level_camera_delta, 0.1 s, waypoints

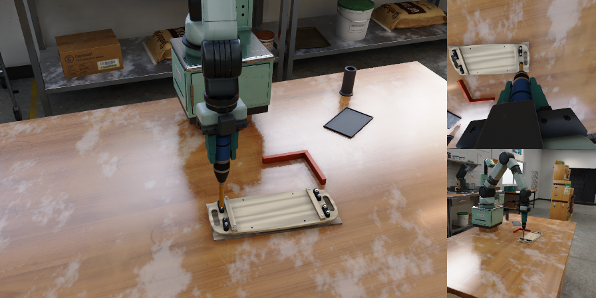R -3 595 791, 0 100 -2, -95 0 -31, 36. Camera 1541, 0 59 81, 100 0 0

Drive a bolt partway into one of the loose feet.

R500500500500481500491
